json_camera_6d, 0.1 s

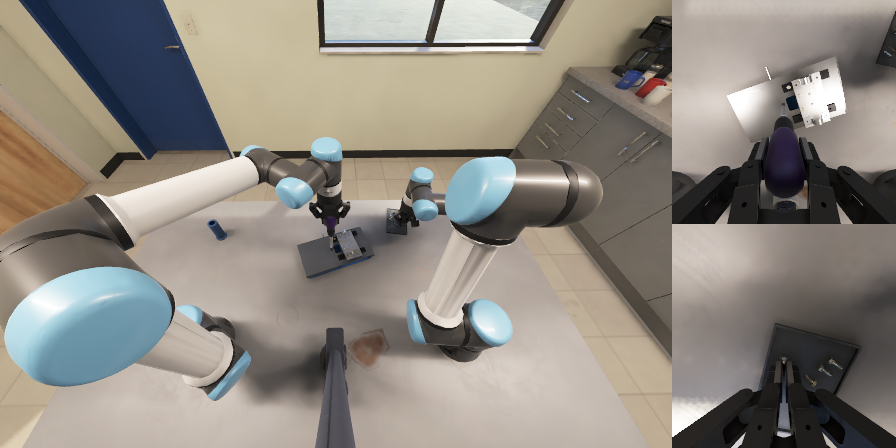R 312 -5 1038, -1 61 79, -99 9 -7, 3. L -19 -16 778, 1 60 80, 100 -2 0, 34. Camera 1616, 0 -60 -80
{"right": {"position": [0.312, -0.005, 1.038], "rotation": [0.114, 0.789, -0.604, -0.993, 0.086, -0.075], "gripper": 0.003}, "left": {"position": [-0.019, -0.016, 0.778], "rotation": [-0.017, -0.802, 0.596, 1.000, -0.021, -0.001], "gripper": 0.034}}

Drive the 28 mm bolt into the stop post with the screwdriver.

{"right": {"position": [0.312, -0.005, 1.038], "rotation": [0.114, 0.789, -0.604, -0.993, 0.086, -0.075], "gripper": 0.000}, "left": {"position": [-0.019, -0.012, 0.782], "rotation": [-0.017, -0.803, 0.596, 1.000, -0.019, 0.003], "gripper": 0.025}}
